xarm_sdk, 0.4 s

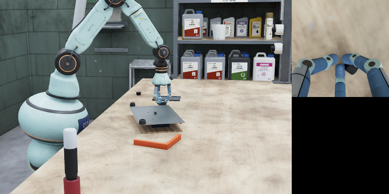R 387 146 783, 0 -1 -100, 51 -86 0, 9, tips 0 -13 147, 11 6 146, -11 6 147. Base. Camera 685 -1849 1244, -18 96 -21, 98 18 -1
arm.set_servo_cartesian([387.5, 145.9, 782.7, 179.8, 0.2, 30.5])
arm.set_gripper_position(57)
arm.move_thumb(0.0, -13.2, 146.6)
arm.move_index(10.9, 5.9, 146.4)
arm.move_middle(-11.2, 5.9, 146.6)
base.move(0.0, 0.0, 0.0)

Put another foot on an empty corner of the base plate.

arm.set_servo_cartesian([392.4, 137.0, 789.2, 179.8, 0.4, 30.5])
arm.set_gripper_position(60)
arm.move_thumb(0.0, -13.4, 146.7)
arm.move_index(11.1, 6.3, 146.5)
arm.move_middle(-11.4, 6.2, 146.8)
base.move(0.0, -0.1, 0.0)
